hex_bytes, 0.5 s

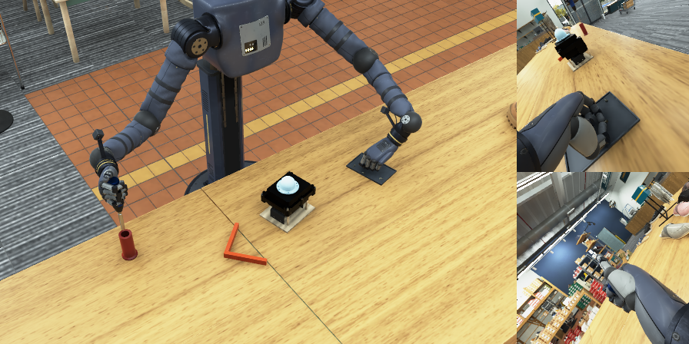R -349 1127 1178, 89 -10 -45, -46 -11 -88, 0, tips 65 95 79, 21 42 80, 5 34 72, -11 33 71, -29 46 77. L 382 1417 1591, -14 98 15, 83 4 55, 0, tips 18 -40 105, 19 -54 106, 7 -44 66, -10 -41 59, -21 -41 54. Base. Camera 1415, 0 67 74, 100 1 0

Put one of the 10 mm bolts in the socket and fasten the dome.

800800800800800800FFF8008008008008008008008008008008008008008008008027F5819800800800FFF80080080080180D802800800800800800800800800800800800800
